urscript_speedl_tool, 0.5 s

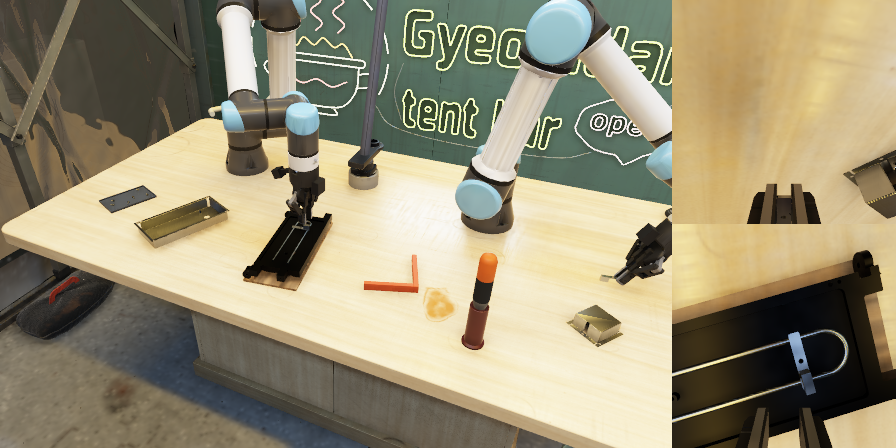R -83 706 1151, -2 100 9, 53 -6 84, 20. L 676 744 939, -53 85 3, -20 -9 -97, 9. Camera 811, 0 54 84, 100 0 0

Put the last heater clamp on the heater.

speedl(in_tool([-0.031, -0.074, -0.033, -0.51, -0.36, 0.86]), a=5) # right
rq_move(196) # right
speedl(in_tool([-0.177, 0.098, 0.076, -0.17, -0.17, 0.91]), a=5) # left
rq_move(254) # left
